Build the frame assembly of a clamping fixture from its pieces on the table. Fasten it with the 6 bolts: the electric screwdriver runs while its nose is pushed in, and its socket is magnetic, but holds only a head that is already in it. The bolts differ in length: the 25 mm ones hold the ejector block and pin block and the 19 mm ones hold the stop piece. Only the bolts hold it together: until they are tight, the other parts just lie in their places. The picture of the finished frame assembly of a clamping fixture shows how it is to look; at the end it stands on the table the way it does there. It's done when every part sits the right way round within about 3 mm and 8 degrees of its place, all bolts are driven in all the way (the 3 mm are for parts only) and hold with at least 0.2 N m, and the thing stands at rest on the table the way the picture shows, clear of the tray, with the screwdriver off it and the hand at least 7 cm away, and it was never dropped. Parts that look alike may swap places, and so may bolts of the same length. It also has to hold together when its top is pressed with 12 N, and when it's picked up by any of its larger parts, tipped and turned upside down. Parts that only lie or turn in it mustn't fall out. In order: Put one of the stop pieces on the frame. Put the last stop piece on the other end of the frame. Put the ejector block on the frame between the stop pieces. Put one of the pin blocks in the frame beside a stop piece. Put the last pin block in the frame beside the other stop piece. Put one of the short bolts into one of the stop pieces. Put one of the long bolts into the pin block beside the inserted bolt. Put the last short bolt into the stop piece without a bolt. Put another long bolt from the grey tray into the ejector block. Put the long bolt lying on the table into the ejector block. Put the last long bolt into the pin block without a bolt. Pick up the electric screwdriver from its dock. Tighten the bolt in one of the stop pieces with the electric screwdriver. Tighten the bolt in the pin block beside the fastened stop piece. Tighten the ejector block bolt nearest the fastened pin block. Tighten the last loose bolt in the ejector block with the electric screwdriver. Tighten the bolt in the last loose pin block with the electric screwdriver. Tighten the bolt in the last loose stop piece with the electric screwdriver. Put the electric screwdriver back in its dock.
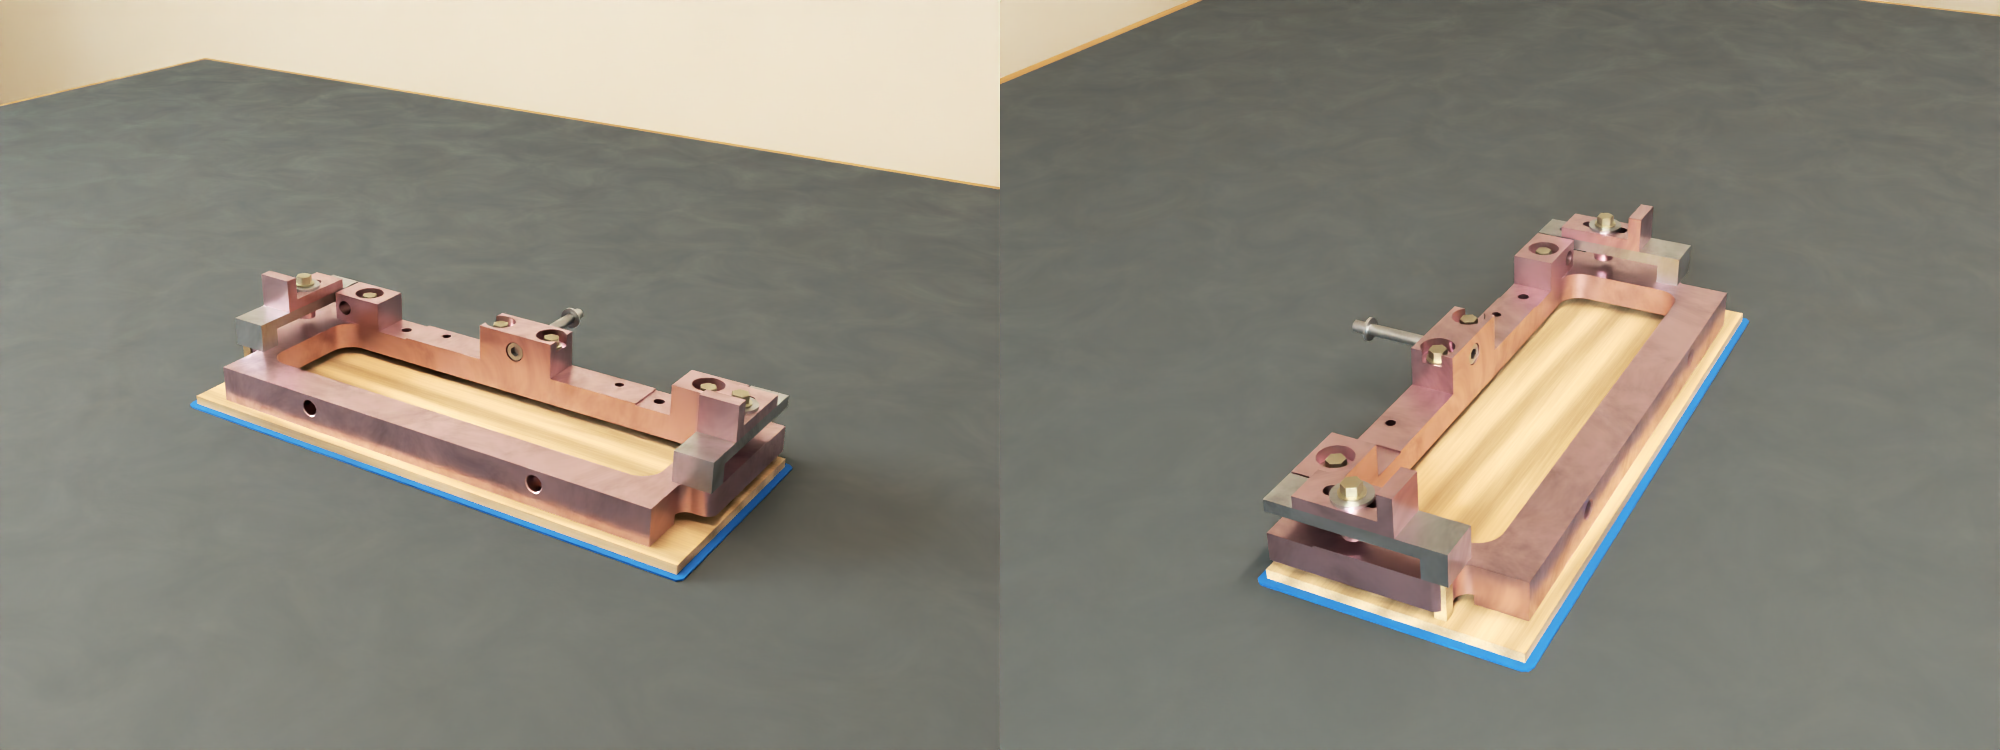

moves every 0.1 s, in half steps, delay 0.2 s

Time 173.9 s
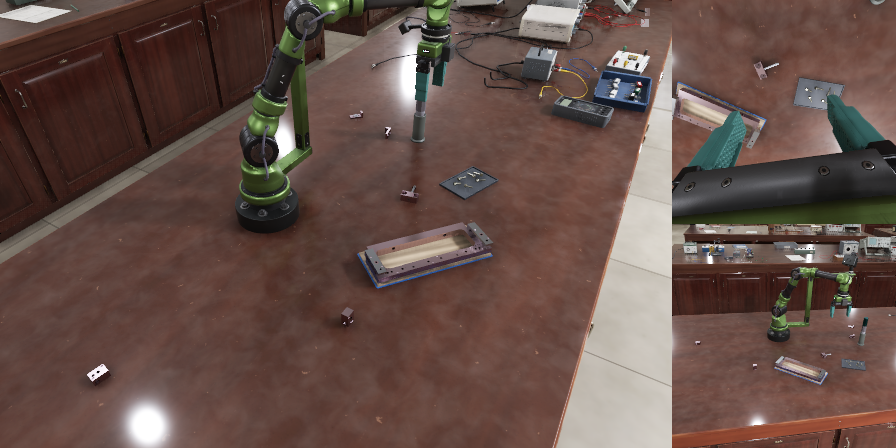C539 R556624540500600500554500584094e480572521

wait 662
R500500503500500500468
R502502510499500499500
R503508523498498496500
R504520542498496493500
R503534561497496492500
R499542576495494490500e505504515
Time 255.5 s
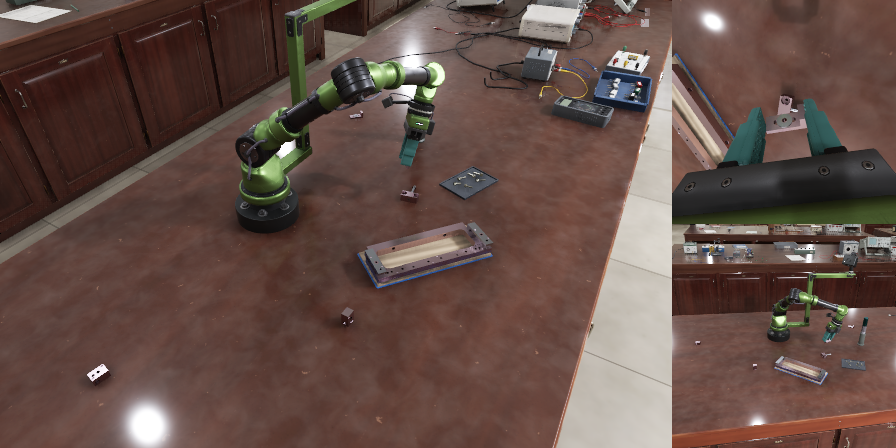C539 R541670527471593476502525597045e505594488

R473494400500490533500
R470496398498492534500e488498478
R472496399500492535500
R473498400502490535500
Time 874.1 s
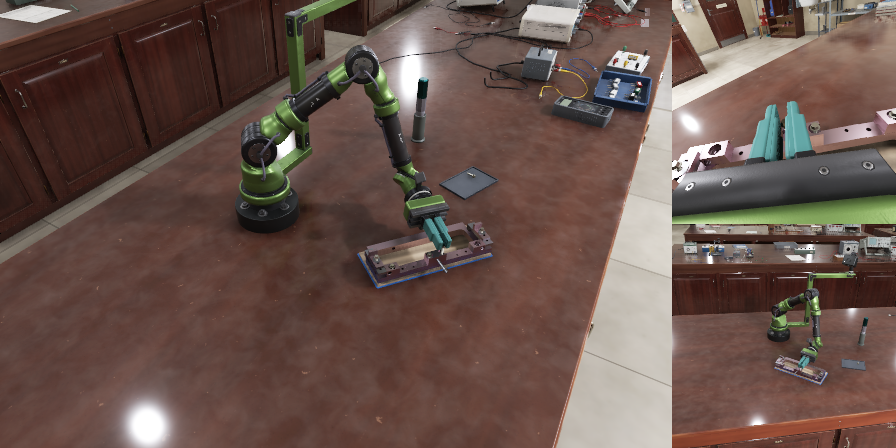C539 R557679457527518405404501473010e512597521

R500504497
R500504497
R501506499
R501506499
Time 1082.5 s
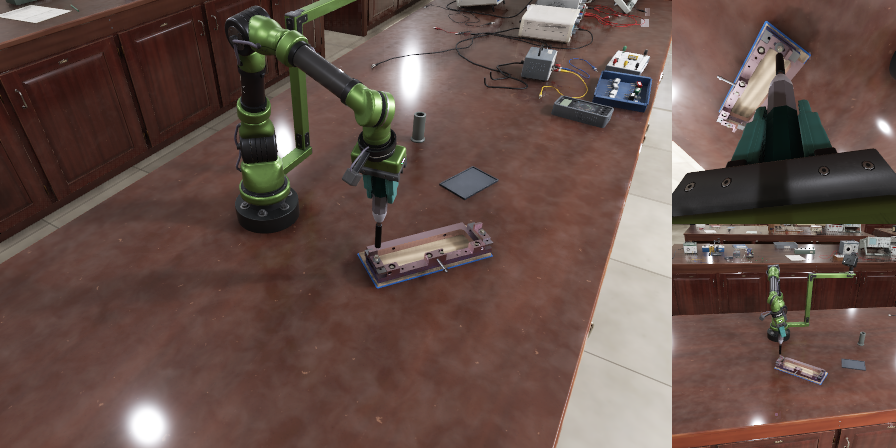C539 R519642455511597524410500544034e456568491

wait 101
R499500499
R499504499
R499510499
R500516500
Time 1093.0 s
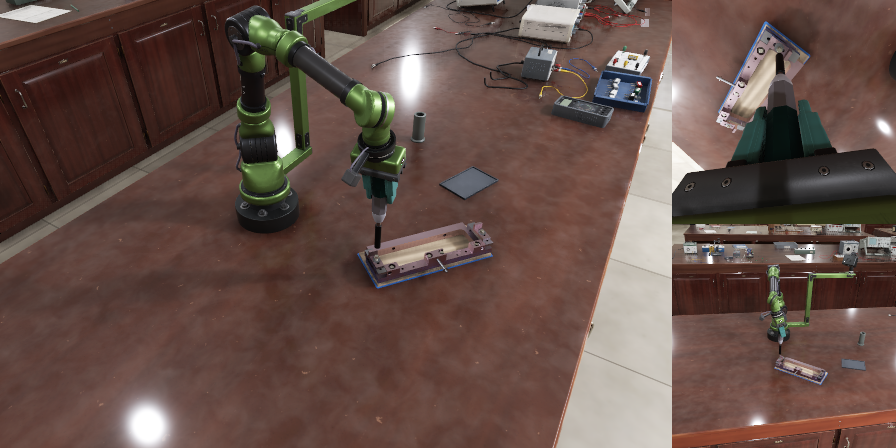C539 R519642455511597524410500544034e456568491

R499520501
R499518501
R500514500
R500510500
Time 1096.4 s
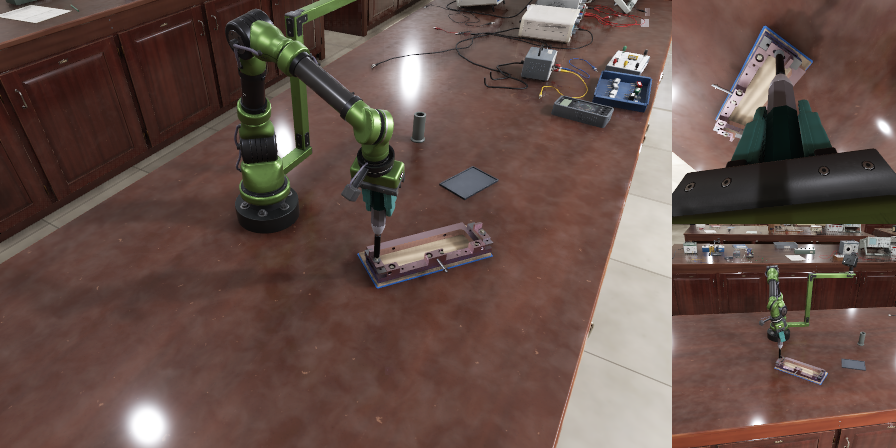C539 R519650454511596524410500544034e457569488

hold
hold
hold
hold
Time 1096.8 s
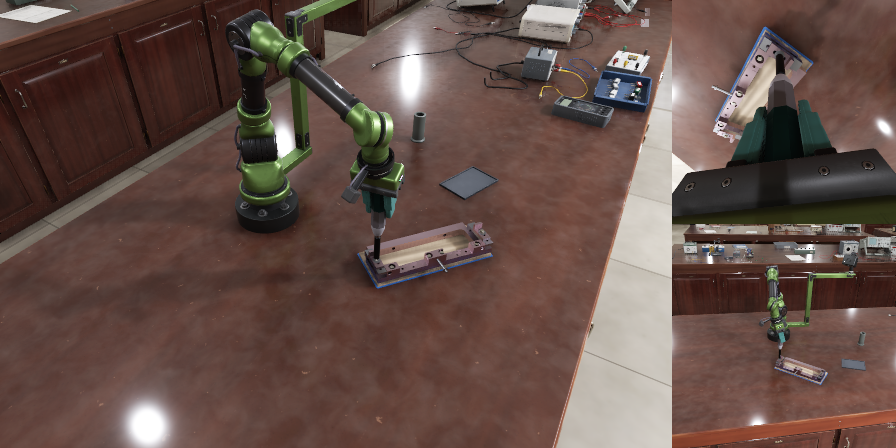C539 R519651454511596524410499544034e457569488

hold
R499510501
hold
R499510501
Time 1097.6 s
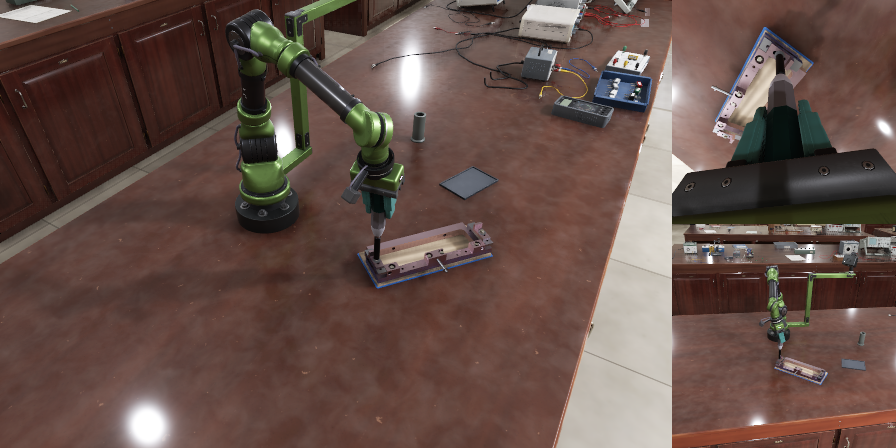C539 R519651454511597524410499544034e457569488

R497510500
hold
hold
R500510500
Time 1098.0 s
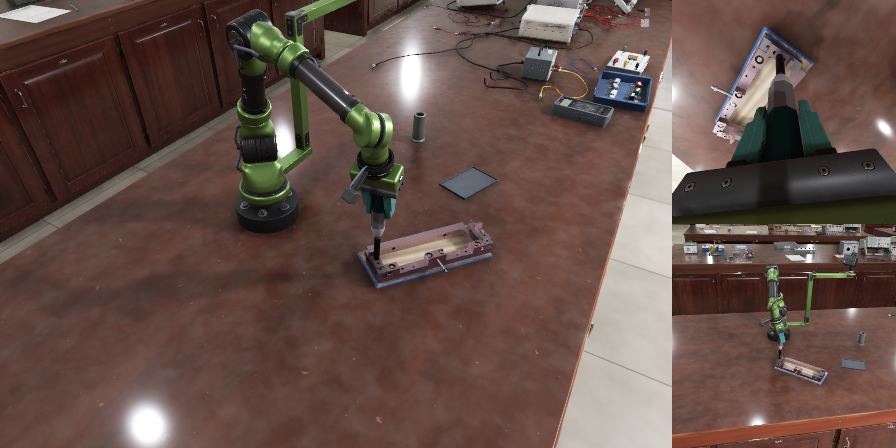C539 R519651454511596524410500544034e457569488

hold
hold
hold
R499510501
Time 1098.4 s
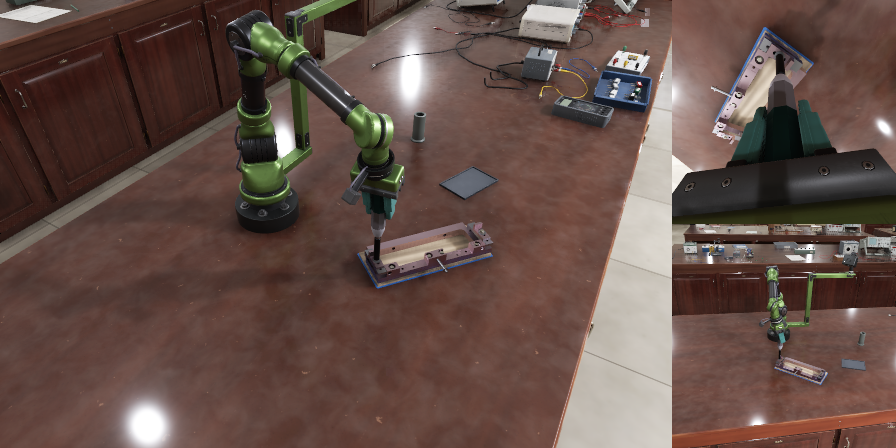C539 R519652454511596524410499544034e457569488

hold
hold
hold
R499510499
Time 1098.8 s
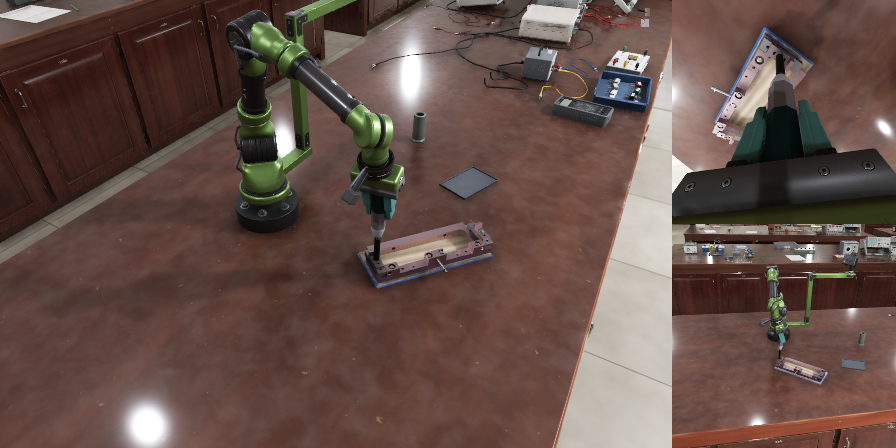C539 R519652454511597524410500544034e457569488

R500510500
hold
hold
hold
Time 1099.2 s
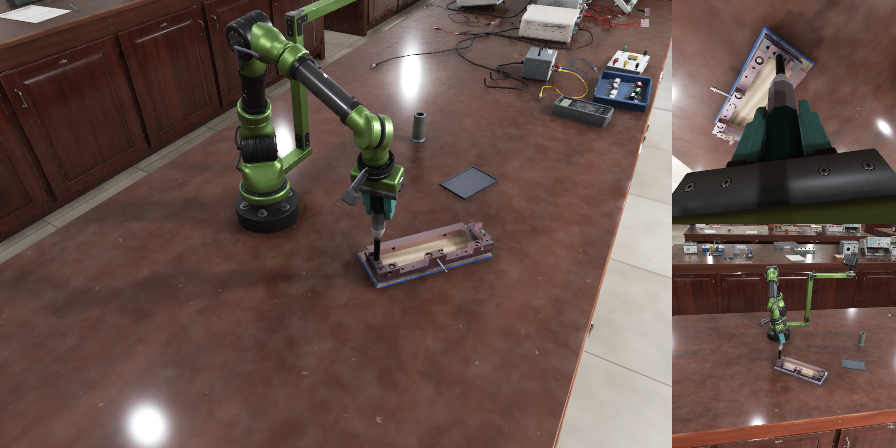C539 R519652454511596524410499544034e457569487

R499510499
hold
hold
hold
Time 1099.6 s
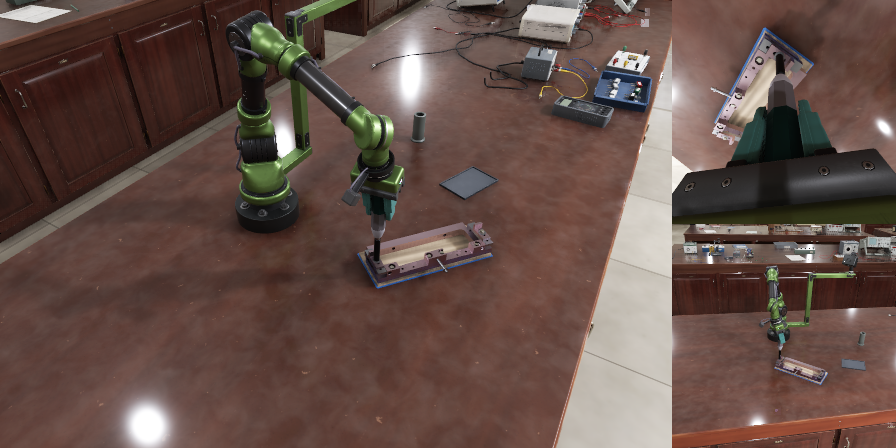C539 R519652454511596524410499543034e457569487

hold
hold
hold
hold
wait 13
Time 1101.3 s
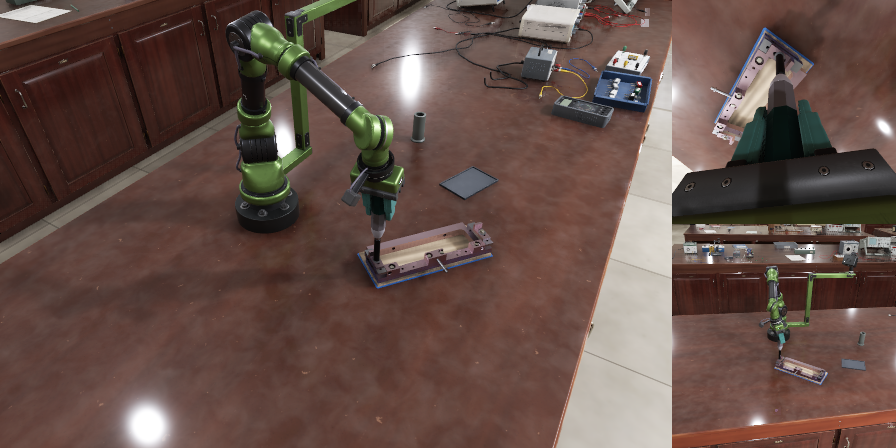C539 R519652454511596524410499544034e457569487

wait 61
R500506500
R500498500
R501482501
R509460505
R522438512499502499500
R543432521499506499500
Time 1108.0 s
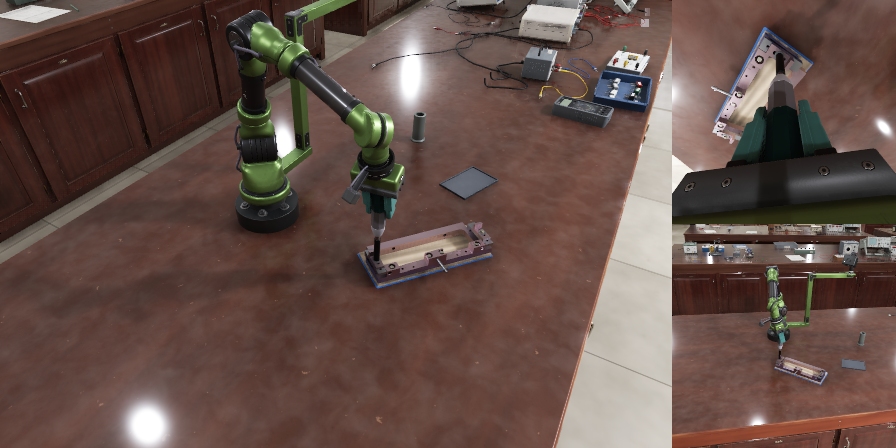C539 R519651454511596524410499544034e457569488

R565438534500510500500
R575452546500512500500
R577464553500512500500
R575472560500512500500
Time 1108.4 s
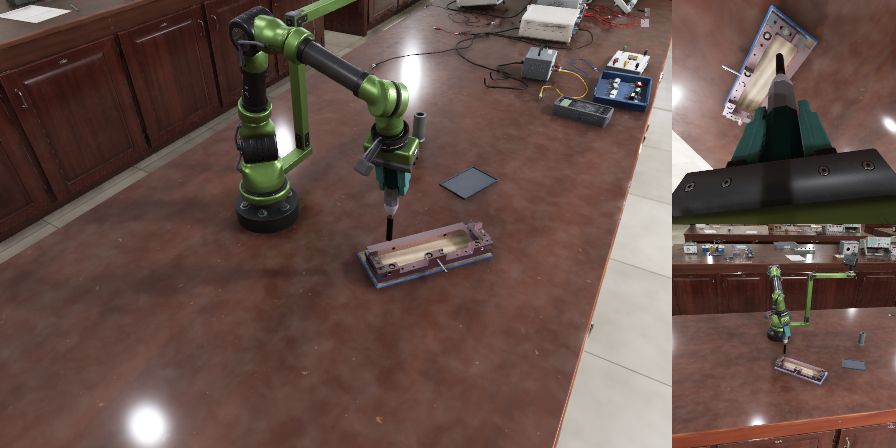C539 R528638459512597523412500547034e459569490

R571476564500514500500
R567480566499512499500
R564482569500512500500
R561482572500512500500
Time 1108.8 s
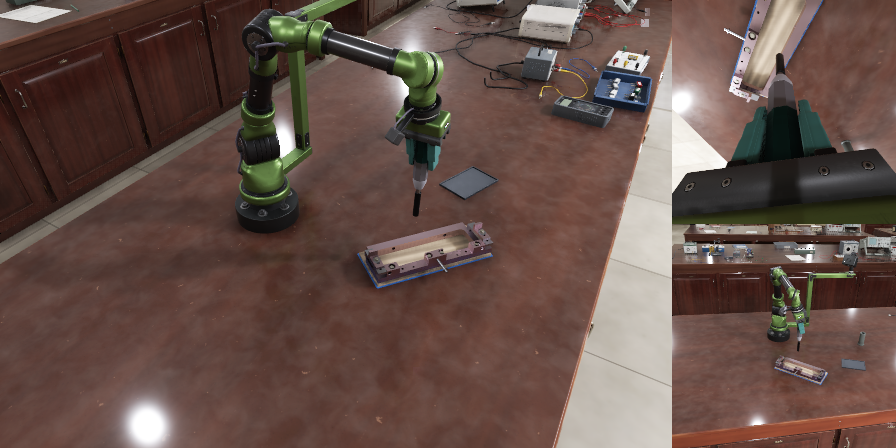C539 R546631473514597521418500557034e467570490

R559484578500512500500
R558490585499512499500
R555494590500512497500
R551494592501512499500
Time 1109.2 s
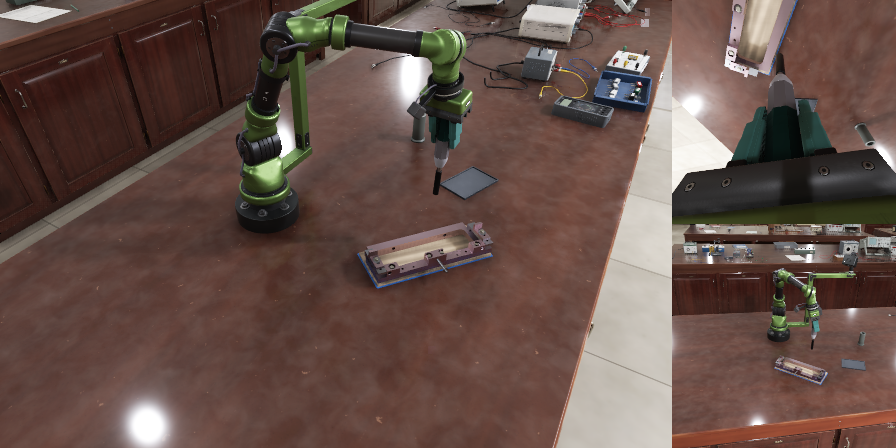C539 R558628487515597519422499563034e473572490

R544494594500512500500
R538496597500510500500e539514517
R532498597501510499500
R528498598501510499500
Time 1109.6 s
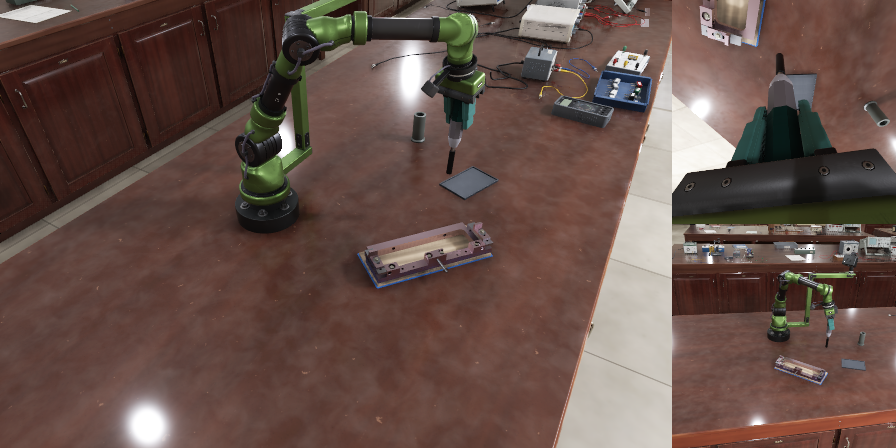C539 R570627510517597517429500570034e484575495

R526498601500510500500
R521498600500512500500
R517498599501512499500
R511498602501510499500
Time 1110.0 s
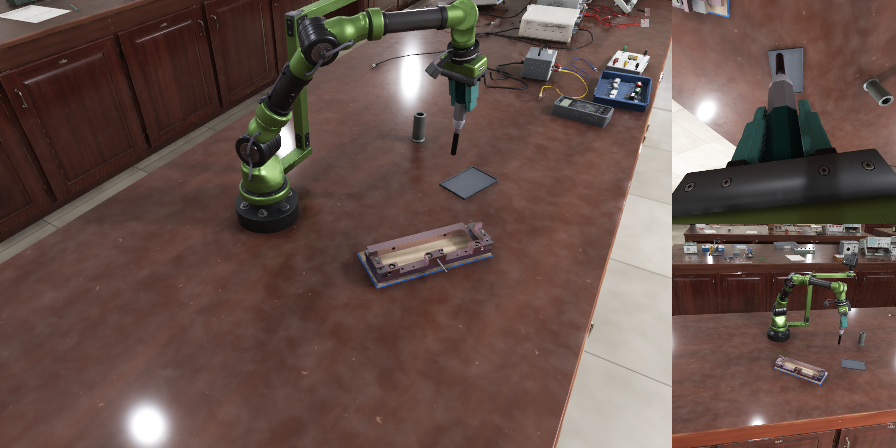C539 R575627529518597516434500575034e490577501

R506498602501510499500
R499498600500510500500
R494500599500510500500
R493504601501508499500
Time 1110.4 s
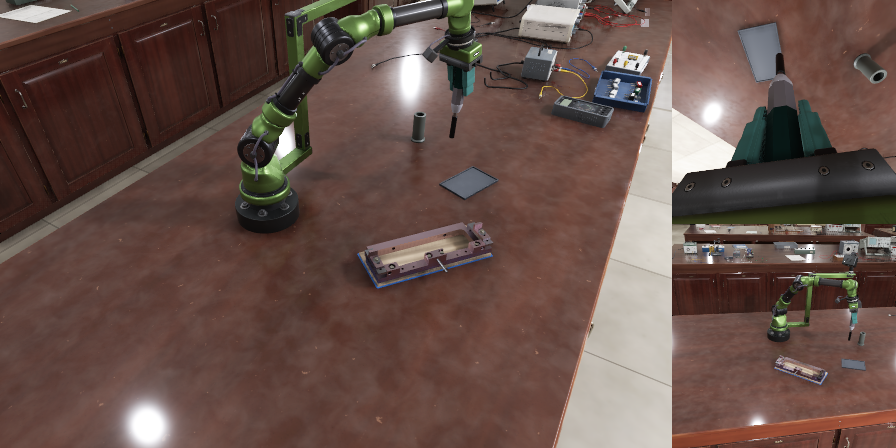C539 R578627554520597515441500581034e498582514

R492508599501508499500
R490508595501510499500
R486508594501510499500
R480508594500508500500
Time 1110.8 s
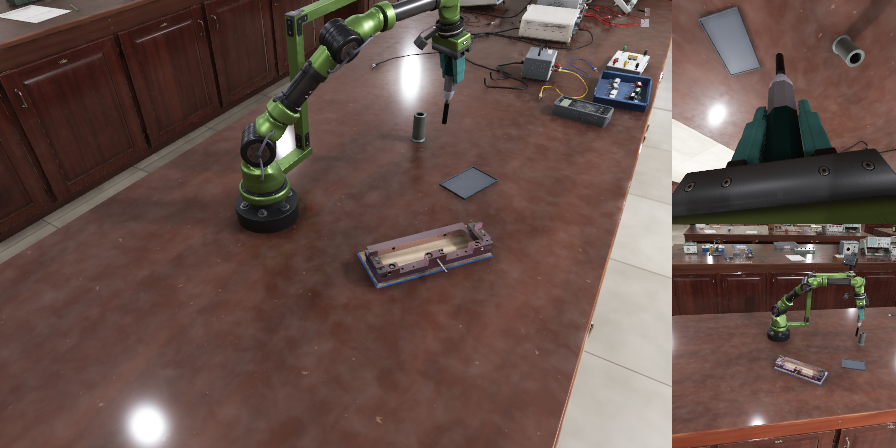C539 R576628575521597513447500585034e501586526

R474506597500508500500
R473510593501508499500
R473514587501508499500e504536556
R474516571501508499500
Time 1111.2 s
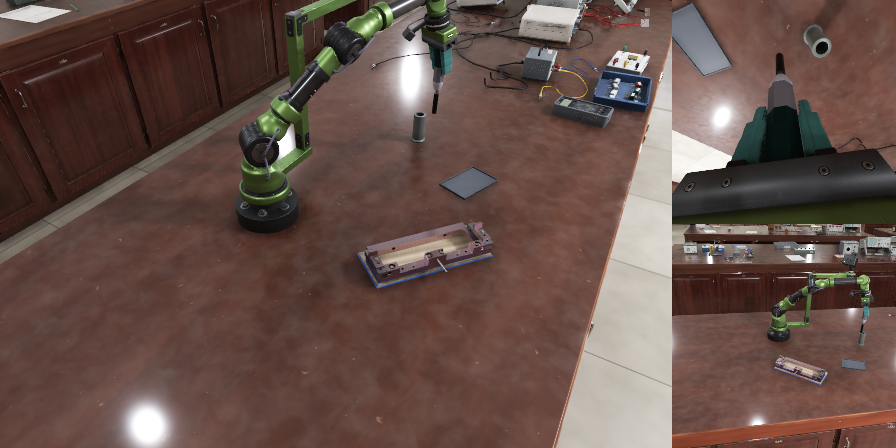C539 R572630596522597512453500588034e502593541

R477518553500506500500e504528531
R487516532
R495512514
R499504504
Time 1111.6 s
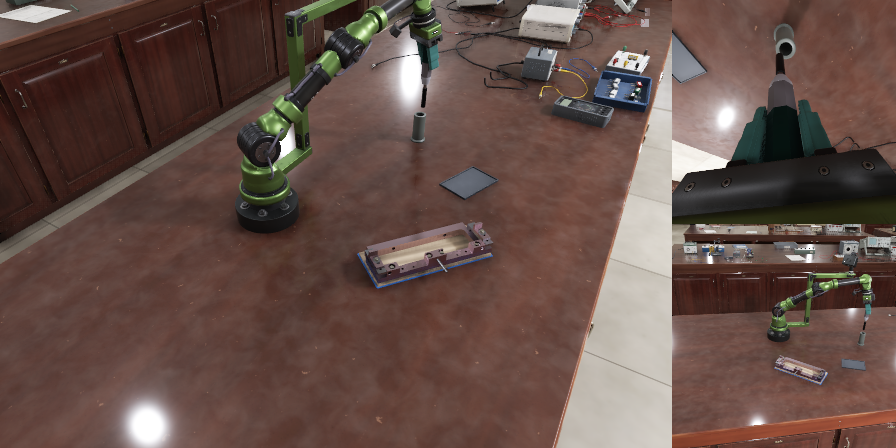C539 R567634609523597511457500590034e503598547

hold
R500498500
hold
hold
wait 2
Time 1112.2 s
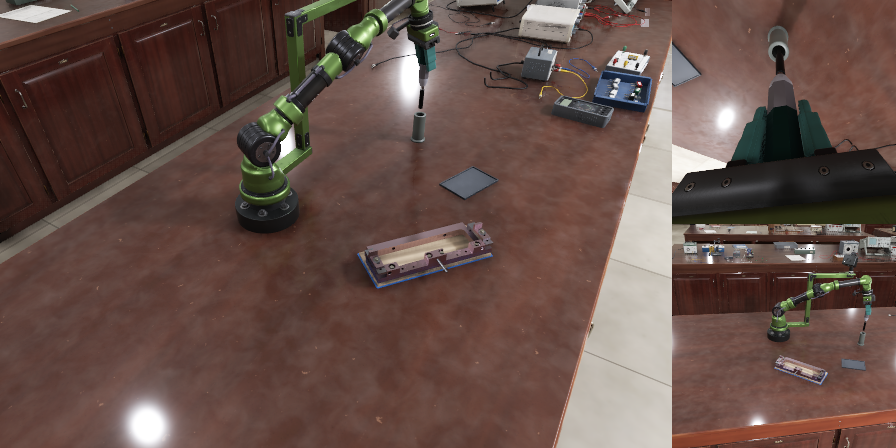C539 R566635611523597511457500590034e503600548

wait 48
R500506500
R500514500
R501528499
R500540497e513496474
R497554500
R499562501
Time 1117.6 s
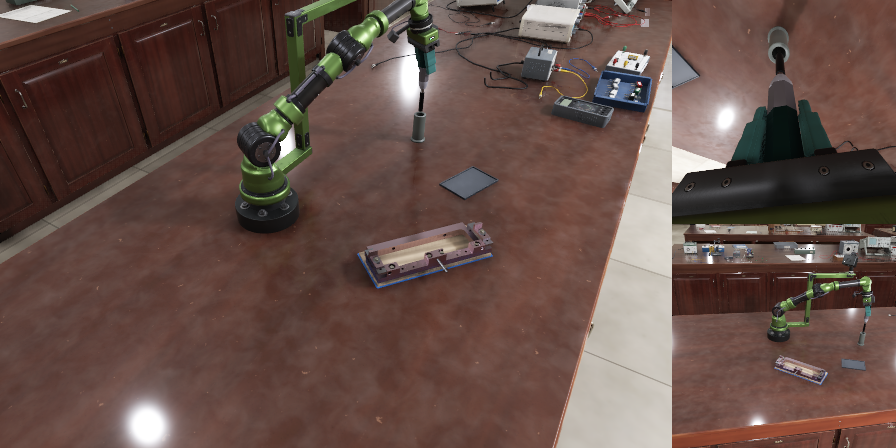C539 R567639611523597511457500590034e504599547

R496562502
R496556499
R497544500
R501532499
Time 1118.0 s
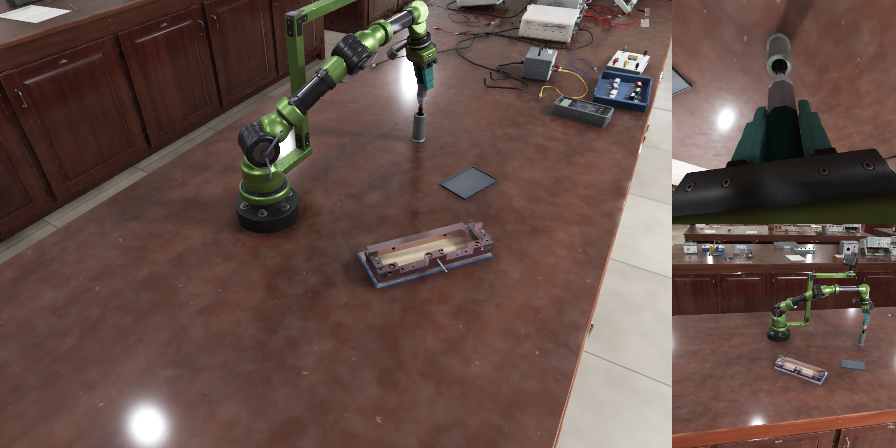C539 R566652611523597511457500590034e507600542

R503522500
R503516500
R500514500
R501512499
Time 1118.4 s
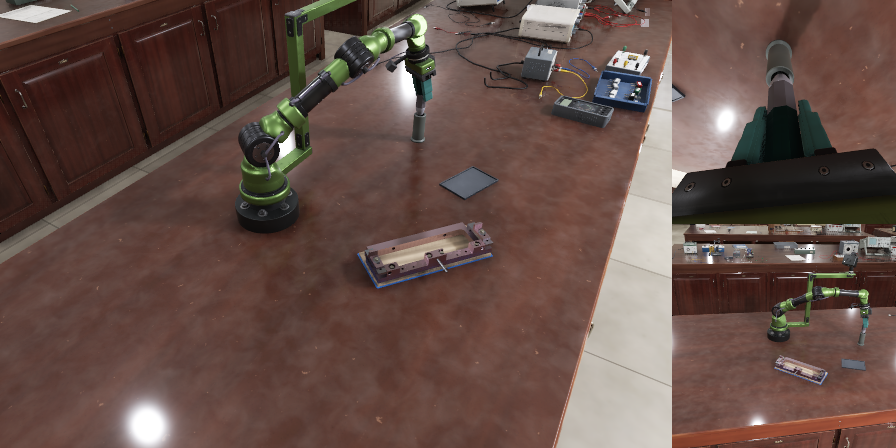C539 R566660611523597511457500590034e508601541

R501508499
R500502500
hold
hold
